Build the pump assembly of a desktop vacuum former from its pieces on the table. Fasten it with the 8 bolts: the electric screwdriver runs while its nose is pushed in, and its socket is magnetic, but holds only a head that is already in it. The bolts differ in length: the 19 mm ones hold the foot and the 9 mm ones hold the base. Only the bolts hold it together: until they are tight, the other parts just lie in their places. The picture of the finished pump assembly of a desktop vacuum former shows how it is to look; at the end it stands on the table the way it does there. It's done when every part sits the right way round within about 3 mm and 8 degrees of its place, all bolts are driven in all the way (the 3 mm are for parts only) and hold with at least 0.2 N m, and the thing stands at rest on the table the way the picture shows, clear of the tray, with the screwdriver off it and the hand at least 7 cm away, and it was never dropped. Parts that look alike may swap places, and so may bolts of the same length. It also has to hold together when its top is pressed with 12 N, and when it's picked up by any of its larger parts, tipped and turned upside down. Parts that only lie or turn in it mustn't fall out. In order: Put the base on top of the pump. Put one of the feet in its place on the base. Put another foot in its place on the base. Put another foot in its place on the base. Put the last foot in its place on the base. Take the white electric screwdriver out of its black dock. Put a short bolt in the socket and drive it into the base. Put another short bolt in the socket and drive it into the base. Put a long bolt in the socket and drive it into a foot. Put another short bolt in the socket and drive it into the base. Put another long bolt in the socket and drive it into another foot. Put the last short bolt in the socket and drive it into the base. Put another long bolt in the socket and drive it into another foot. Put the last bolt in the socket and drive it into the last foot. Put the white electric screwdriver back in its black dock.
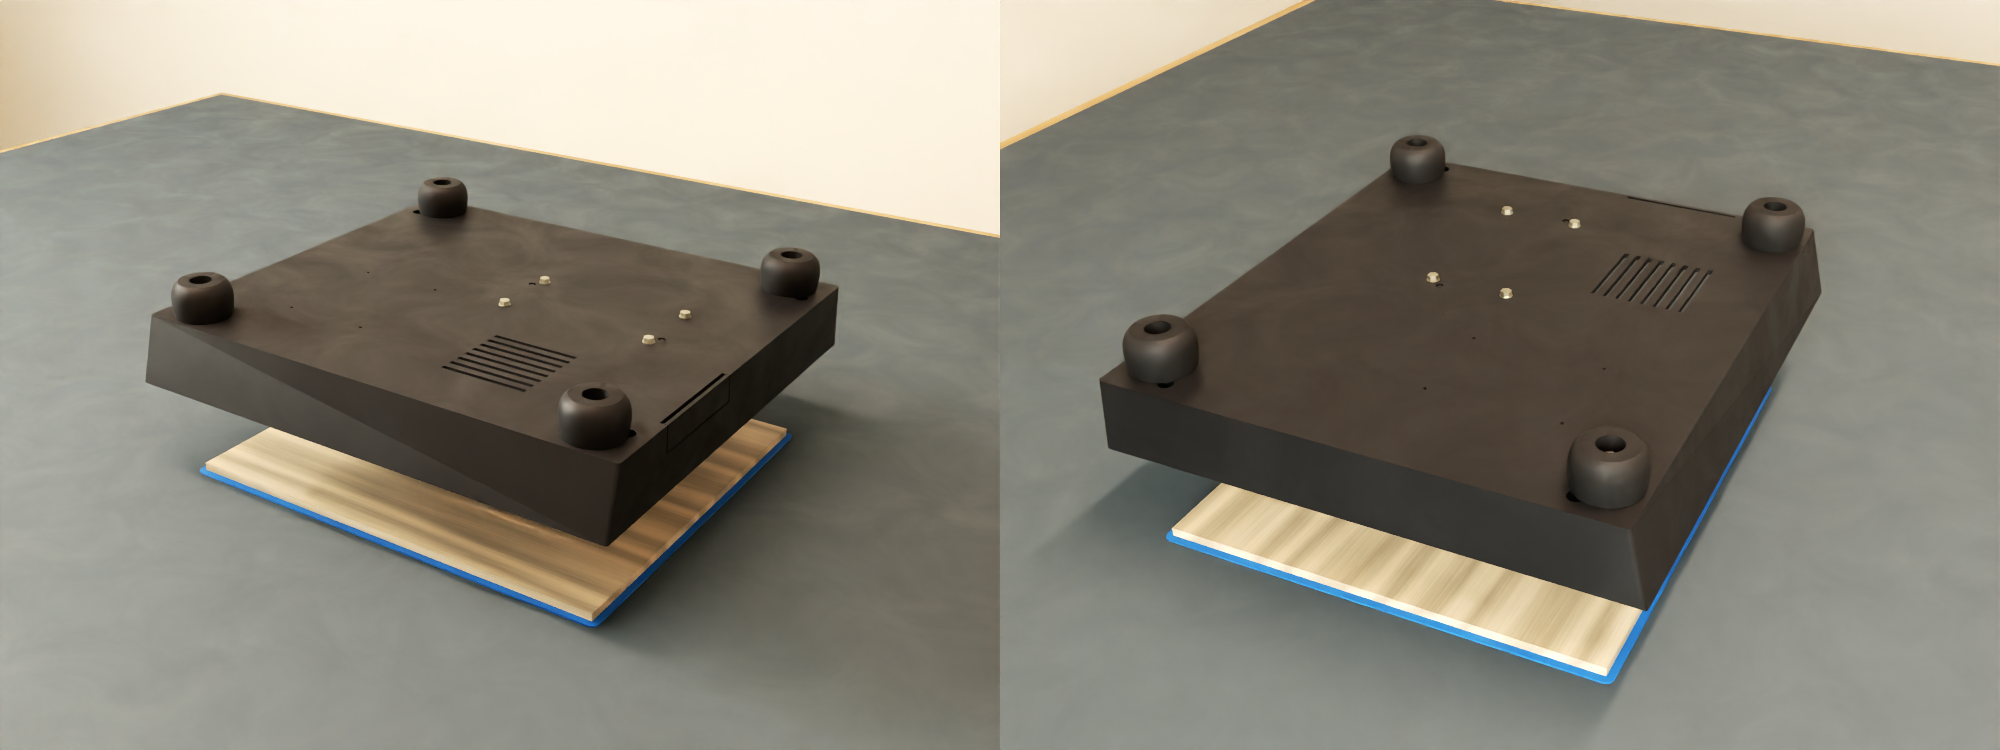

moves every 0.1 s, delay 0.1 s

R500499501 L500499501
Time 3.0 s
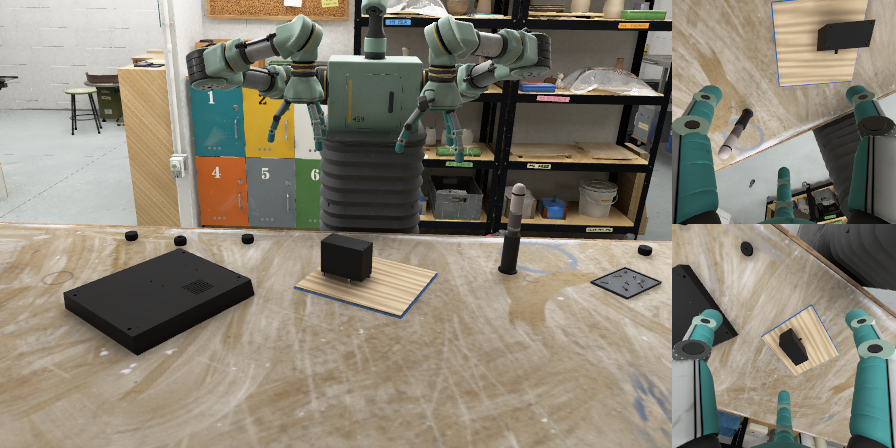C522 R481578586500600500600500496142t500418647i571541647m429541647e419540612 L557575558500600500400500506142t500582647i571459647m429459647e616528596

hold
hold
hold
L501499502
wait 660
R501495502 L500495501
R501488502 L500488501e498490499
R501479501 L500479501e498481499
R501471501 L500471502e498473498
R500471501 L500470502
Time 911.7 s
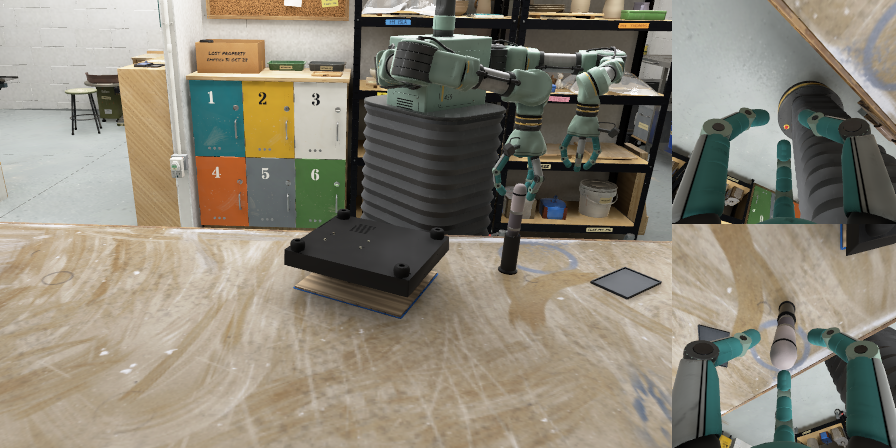C522 R613602568501600496468504594062t500461646i534519647m466520646e543528567 L681610650500600499460499408039t500527646i524486646m476486646e717544711

R499474501
R499485501
hold
hold
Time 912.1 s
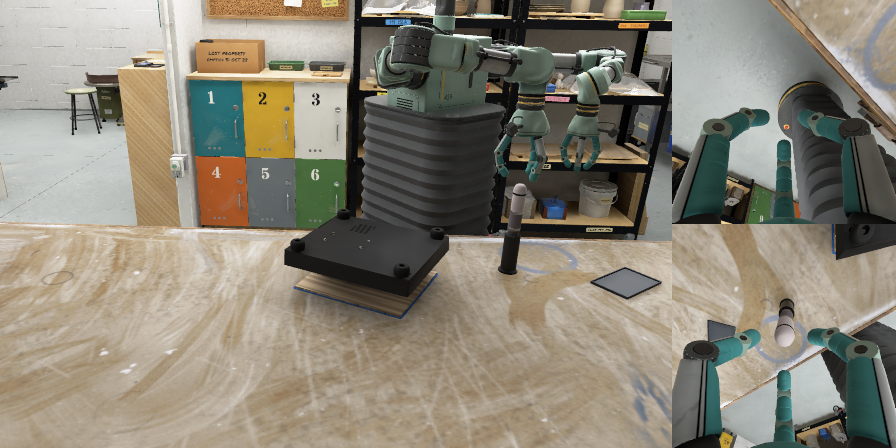C522 R613592568501600496468504595062t500461646i534519647m466520646e542523568 L681610650500600499460499408039t500527646i524486646m476486646e717544711

hold
R499499501
hold
hold
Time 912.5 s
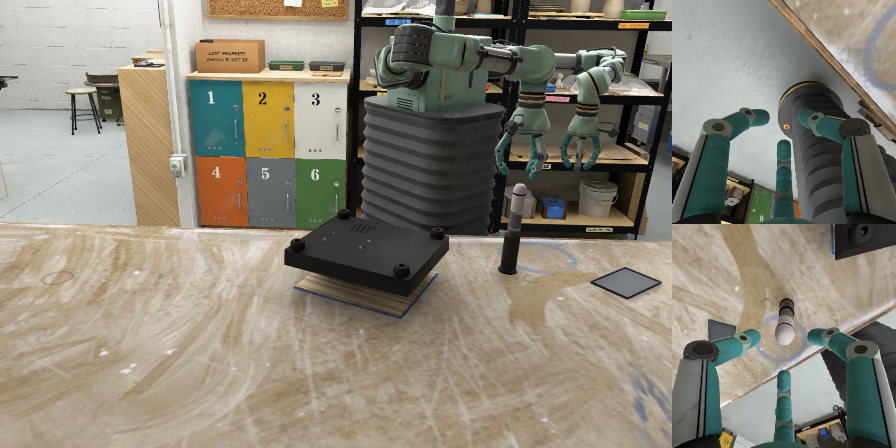C522 R613591568501600496468504594062t500461646i534519647m466520646e542522568 L681610650500600499460499408039t500527646i524486646m476486646e717544711

hold
hold
hold
hold
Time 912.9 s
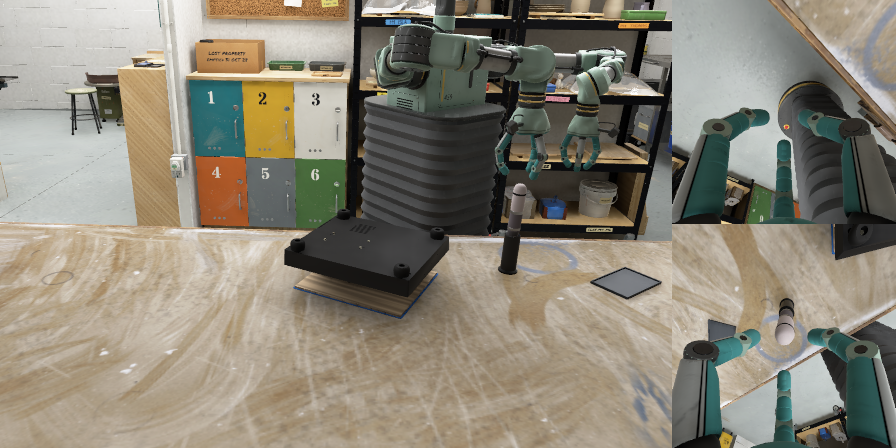C522 R613591568501600496468504595062t500461646i534519647m466520646e542522568 L681610650500600499460499408039t500527646i524486646m476486646e717544711

done
